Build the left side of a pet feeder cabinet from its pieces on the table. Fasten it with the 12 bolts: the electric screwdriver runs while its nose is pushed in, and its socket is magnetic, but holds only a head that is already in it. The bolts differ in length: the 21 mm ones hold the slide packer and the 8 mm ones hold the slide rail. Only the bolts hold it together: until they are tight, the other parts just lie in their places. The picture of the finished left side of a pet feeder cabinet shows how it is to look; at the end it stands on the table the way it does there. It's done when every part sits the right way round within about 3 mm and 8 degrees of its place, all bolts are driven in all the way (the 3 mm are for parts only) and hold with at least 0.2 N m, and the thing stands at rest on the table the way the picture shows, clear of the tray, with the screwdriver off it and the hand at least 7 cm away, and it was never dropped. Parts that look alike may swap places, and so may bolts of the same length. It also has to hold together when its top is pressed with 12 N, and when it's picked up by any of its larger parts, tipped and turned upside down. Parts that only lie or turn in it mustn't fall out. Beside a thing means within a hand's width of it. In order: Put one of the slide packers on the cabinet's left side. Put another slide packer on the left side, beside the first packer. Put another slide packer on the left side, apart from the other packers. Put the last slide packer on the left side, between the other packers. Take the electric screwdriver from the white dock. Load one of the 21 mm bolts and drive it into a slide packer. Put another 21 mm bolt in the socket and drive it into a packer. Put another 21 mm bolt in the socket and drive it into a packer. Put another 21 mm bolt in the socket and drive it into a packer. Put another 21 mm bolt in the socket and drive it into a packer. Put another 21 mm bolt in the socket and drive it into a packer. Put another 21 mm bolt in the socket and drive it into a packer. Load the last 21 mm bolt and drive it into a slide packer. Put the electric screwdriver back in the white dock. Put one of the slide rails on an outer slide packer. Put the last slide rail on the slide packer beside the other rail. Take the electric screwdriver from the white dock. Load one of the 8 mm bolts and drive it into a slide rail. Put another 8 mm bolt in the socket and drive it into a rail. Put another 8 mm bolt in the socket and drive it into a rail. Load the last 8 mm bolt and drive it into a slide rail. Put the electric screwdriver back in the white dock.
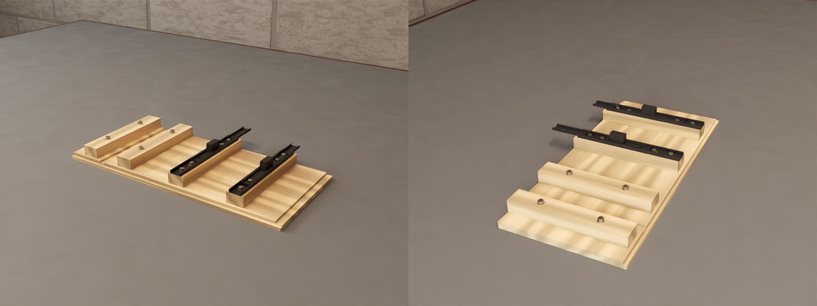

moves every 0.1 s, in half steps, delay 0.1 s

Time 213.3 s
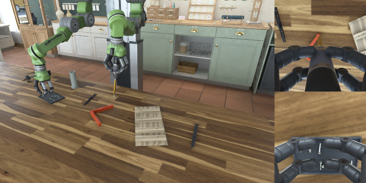C527 R364638510494600498425497566009t518487631i518513630m482513630r482487631e394548582 L478596486489599508588513455012t519514630i518487630m482488631r482513631e497548557

R500522503 L594508475494506495500i502508495m502507496r502491495
R500510503499504502500 L593508476495504493500i502508495m502507496r502491495
R500504503 L591508478495504493500i502508495m502507496r502491495
L591508478494506495500i502508495m502507496r502491495
L593510476494506495500i502508495m502507496r502491495
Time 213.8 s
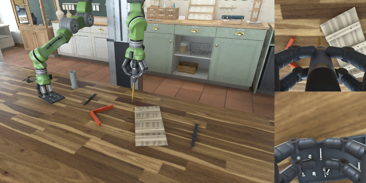C527 R364642510493600498430496571009t518487631i518513630m482513630r482487631e394550581 L502599480493600505586509451012t519514630i518487630m482488631r482512631e503551553

L591510475495504493500i502508495m502507496r502491495
L581510478497504495500i502508495m502507496r502491495
L565510482495504496500i502508495m502507496r502491495e519502482
L541512489i502508495m502507496r502491495
L521512496i502508495m502507496r502491494
